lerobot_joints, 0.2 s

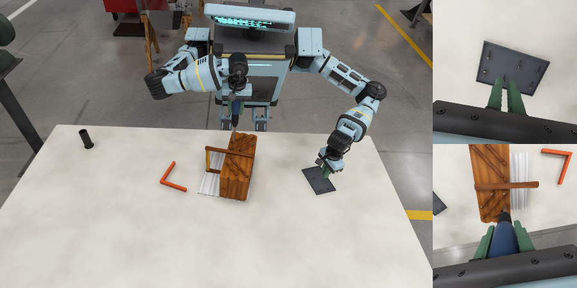R joints 117 24 -71 115 102 -107 93, 380 -67 1090, -1 0 -100, 1 -100 0, 34. L joints 81 60 -72 103 72 -83 -26, 465 343 820, 0 0 -100, -93 -37 0, 11. Torso joints 436. Base. Camera 1283 -98 1823, -70 -4 -71, -5 100 0
{"right_j1.pos": 117.0, "right_j2.pos": 23.8, "right_j3.pos": -70.8, "right_j4.pos": 114.7, "right_j5.pos": 102.5, "right_j6.pos": -107.1, "right_j7.pos": 93.1, "right_grip.pos": 31, "left_j1.pos": 80.6, "left_j2.pos": 59.8, "left_j3.pos": -72.4, "left_j4.pos": 103.2, "left_j5.pos": 72.2, "left_j6.pos": -83.0, "left_j7.pos": -26.1, "left_grip.pos": 10, "t1.pos": 436.3, "forward.pos": 0.0, "left.pos": 0.0, "turn_left.pos": 0.0}

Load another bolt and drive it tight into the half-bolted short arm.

{"right_j1.pos": 117.0, "right_j2.pos": 23.9, "right_j3.pos": -70.8, "right_j4.pos": 115.0, "right_j5.pos": 102.3, "right_j6.pos": -107.1, "right_j7.pos": 93.2, "right_grip.pos": 1, "left_j1.pos": 80.6, "left_j2.pos": 59.8, "left_j3.pos": -72.4, "left_j4.pos": 103.2, "left_j5.pos": 72.2, "left_j6.pos": -83.0, "left_j7.pos": -26.1, "left_grip.pos": 10, "t1.pos": 436.3, "forward.pos": 0.0, "left.pos": -0.1, "turn_left.pos": 0.0}
